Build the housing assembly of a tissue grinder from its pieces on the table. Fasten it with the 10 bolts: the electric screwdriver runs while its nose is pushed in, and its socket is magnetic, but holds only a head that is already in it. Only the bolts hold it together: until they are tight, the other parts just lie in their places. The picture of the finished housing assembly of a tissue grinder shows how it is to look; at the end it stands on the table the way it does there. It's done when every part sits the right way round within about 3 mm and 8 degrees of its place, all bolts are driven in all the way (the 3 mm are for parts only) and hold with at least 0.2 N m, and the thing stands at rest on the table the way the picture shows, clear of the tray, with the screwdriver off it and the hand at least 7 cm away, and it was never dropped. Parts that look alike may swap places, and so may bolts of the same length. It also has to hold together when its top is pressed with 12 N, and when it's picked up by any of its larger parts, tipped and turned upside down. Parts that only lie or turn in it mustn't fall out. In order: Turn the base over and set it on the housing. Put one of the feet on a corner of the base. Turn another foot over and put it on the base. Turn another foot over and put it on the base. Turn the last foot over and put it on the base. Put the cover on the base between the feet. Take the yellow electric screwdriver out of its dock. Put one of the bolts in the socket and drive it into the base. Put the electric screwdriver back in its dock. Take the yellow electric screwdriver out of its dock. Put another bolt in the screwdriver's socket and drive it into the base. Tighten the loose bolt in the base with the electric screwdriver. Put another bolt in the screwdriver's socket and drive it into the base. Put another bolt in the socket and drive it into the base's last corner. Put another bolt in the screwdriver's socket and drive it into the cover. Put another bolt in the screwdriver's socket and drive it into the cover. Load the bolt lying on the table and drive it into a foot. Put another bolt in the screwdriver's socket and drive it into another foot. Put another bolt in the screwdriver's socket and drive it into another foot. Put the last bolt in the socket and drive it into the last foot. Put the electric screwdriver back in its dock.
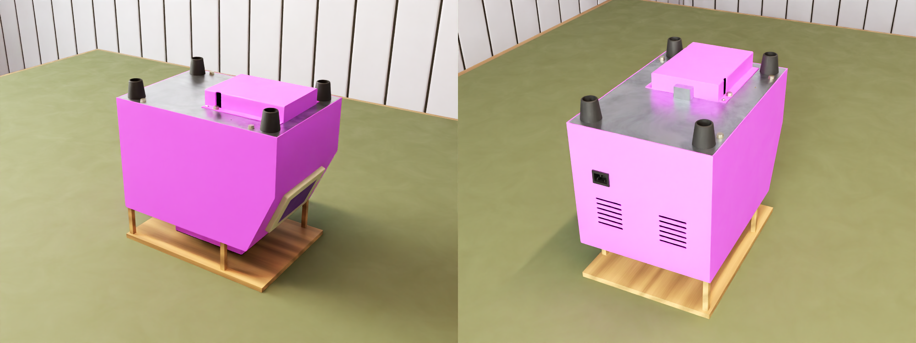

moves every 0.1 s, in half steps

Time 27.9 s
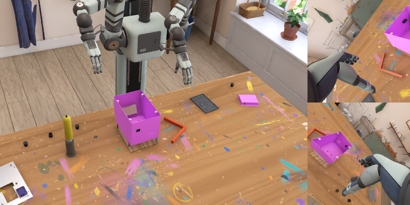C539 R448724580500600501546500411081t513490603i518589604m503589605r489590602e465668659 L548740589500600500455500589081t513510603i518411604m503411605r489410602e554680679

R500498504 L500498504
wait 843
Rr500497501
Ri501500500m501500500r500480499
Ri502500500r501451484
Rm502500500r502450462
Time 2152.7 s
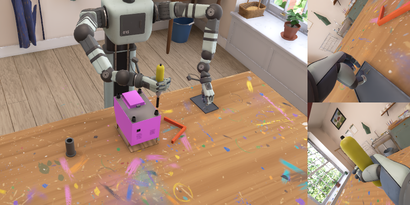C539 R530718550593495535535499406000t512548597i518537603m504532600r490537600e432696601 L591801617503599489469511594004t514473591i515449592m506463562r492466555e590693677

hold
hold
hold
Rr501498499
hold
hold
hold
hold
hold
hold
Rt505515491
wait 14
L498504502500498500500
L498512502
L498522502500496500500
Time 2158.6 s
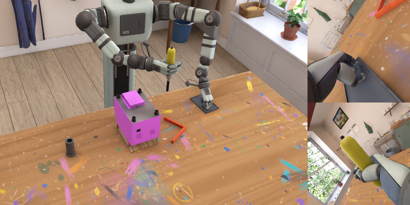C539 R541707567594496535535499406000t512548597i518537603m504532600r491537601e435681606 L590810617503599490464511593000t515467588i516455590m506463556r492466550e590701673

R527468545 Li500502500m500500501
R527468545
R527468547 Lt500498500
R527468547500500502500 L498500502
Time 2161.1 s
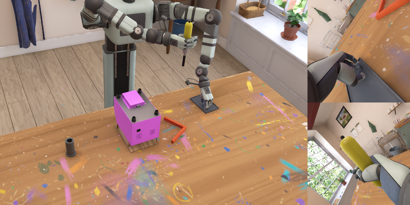C539 R559689594593496535535500406000t512548597i518537603m504532600r491537601e443666617 L590808617503599490464511593000t515466590i517456592m506462553r492464547e590699674

L498474502
L498470502
L498478500
hold
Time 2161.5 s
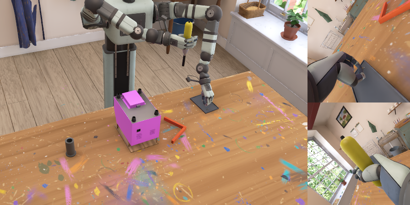C539 R559689594593496535535500406000t512548597i518537603m504532600r491537601e443666617 L591803617503599490464511593000t515466590i516456592m506462553r492464547e590694676

hold
hold
L496498502
hold
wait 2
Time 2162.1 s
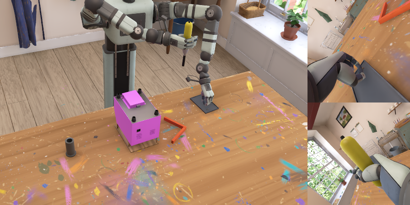C539 R559689594593496535535500406000t512548597i518537603m504532600r491537601e443666617 L590803617503599490464511593000t515466590i516456592m506462553r492464547e590694676

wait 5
Rr500498499
hold
hold
Rr500499499
hold
hold
hold
Rr500500501 L498498502500498500500
L498498502500496500500
Rr500499500 L498498502500492498500e502506500
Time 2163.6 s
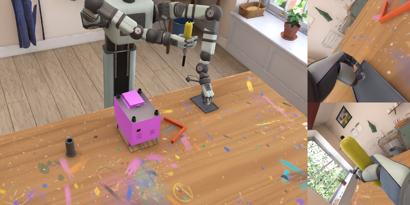C539 R559689594593496535535500406000t512548597i518537603m504532600r490538601e443666617 L591803617503599490462511592000t515466590i516456592m506462553r492464547e590694675

Rr501497499 L498496504500490498500
L499498506500488500500
L498498504498488500500
Rr500498499 L496498504500488500500
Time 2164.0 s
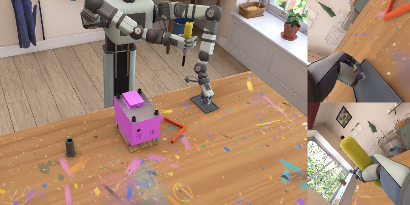C539 R559689594593496535535500406000t512548597i518537603m504532600r491537601e443666617 L591803618504599490454511588000t515466590i516456592m506462553r492464547e590695676

L498496504500488500500
L498498504500488498500
L496498504500486498500
L496498504500486500500
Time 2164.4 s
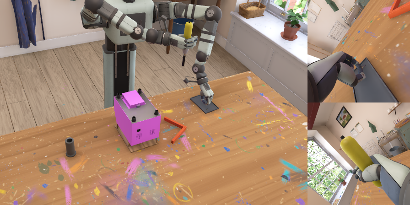C539 R559689594593496535535500406000t512548597i518537603m504532600r490537601e443666617 L591803618506599490446511583000t515466590i516456592m506462553r492464547e589695674

L498498504500488500500
L498500504500488500500
L496500504500488500500
L496498504500488500500
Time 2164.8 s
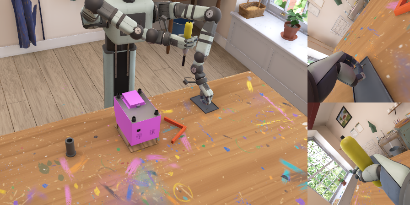C539 R559689594593496535535500406000t512548597i518537603m504532600r490537601e443666617 L591803619506599491439511578000t515466590i516456592m506462553r492464547e589696673

L498498504500488498500
L498498504500488498500
L498498504500488500500
L498498504500488500500
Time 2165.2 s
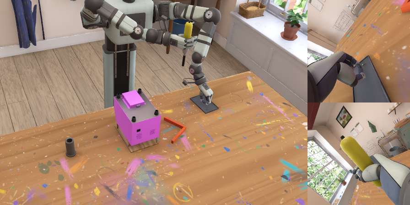C539 R559689594593496535535500406000t512548597i518537603m504532600r490537601e443666617 L591803620507599491432511572000t515466590i516456592m506462553r492464547e588696671

L498498504500490500500
L498498504500490500500
L496498502500488500500
L496498504500488498500
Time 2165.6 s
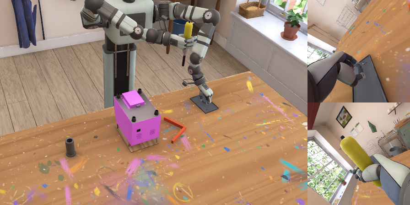C539 R559689594593496535535500406000t512548597i518537603m504532600r490537601e443666617 L591803620508599492426511566000t515466590i516456592m506462553r492464547e587698670

L496498504500488498500
L498500504502488500500
L498498504500488500500
L498498504500488500500
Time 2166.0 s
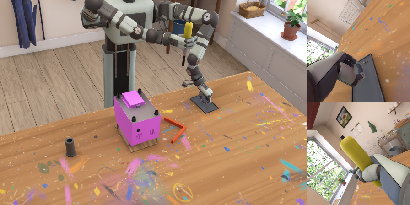C539 R559689594593496535535500406000t512548597i518537603m504532600r490537601e443666617 L591804621508599493420511559000t515466590i516456592m506462553r492464547e585699667

L496498504500488500500
L496498504500488500500
L498498504500488500500
L498498504500488500500
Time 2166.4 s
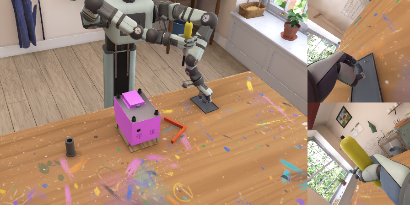C539 R559689594593496535535500406000t512548597i518537603m504532600r490537601e443666617 L591804621508599494415511552000t515466590i516456592m506462553r492464547e584700665

L496500504500488498500
L496500504500488498500
L498498502500488500500
L498496502500488500500
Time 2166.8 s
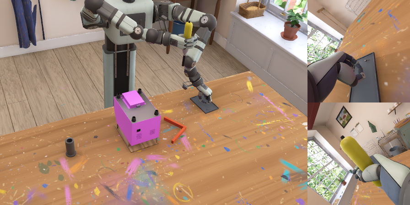C539 R559689594593496535535500406000t512548597i518537603m504532600r490537601e443666617 L591804622509599494411511544000t515466590i516456592m506462553r492464547e582702663

L498498504500488500500
L499500506500488500500
L498498504500488500500
L496498502500488500500
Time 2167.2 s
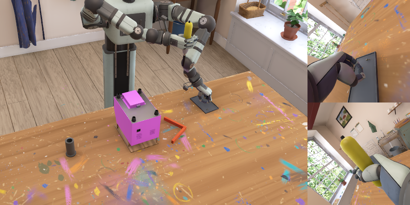C539 R559689594593496535535500406000t512548597i518537603m504532600r490537601e443666617 L591804622509599495407510535000t515466590i516456592m506462553r492464547e581703661

L496498504500488500500
L498498504500488498500
L498498504500488498500
L498500504500488500500
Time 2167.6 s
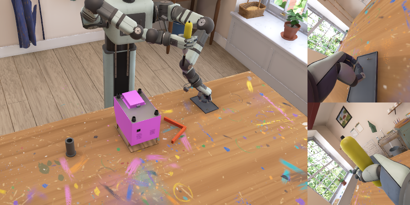C539 R559689594593496535535500406000t512548597i518537603m504532600r490537601e443666617 L591804623510599496404511527000t515466590i516456592m506462553r492464547e579704659

L498500504500488500500
L498498504500488500500
L498498504500488500500
L496498504500488500500
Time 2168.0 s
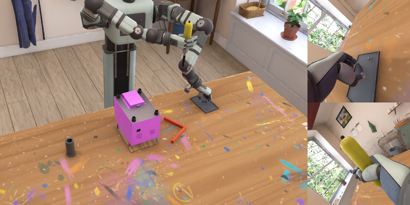C539 R559689594593496535535500406000t512548597i518537603m504532600r490537601e443666617 L591804624510599497402510518000t515466590i516456592m506462553r492464547e578705658

L496498504500488500500
Rt506515492 L498498504500486500500e484502486
L498500504500486500500
L498500504500486498500e480500484
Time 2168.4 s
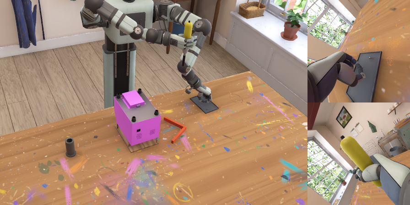C539 R559689594594496535535500406000t512547597i518537603m504532600r490537601e443665617 L591805624510599498401510508000t515466590i516456592m506462553r492464547e575705656

Rt506515491e502508500 L499498506500486500500
L498496504500486500500e481498488
L499498506500484500500
L498496504500484500500e480498486
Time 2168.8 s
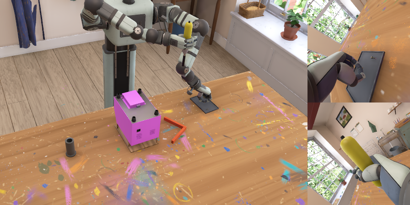C539 R559689594593496535535500406000t512547597i518537603m504532600r490537601e443667617 L591805625510599500401510497000t515466590i516456592m506462553r492464547e572705653

L499498506500484500500
L499500506500486500500e482502486
L498500504500486500500
L498498504500484498500e483504488
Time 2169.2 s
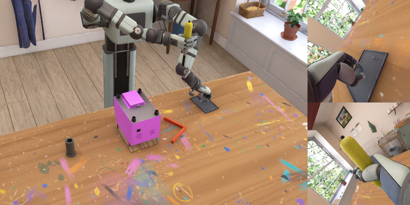C539 R559689594594496535535500406000t512547597i518537603m504532600r490537601e443665617 L591805626510599501402510486000t515466590i516456592m506462553r492464547e569705651

L497500506500482500500
L499498506500482500500e479502488
L499500506500482500500e472500485
L499498506500480500500e472500485
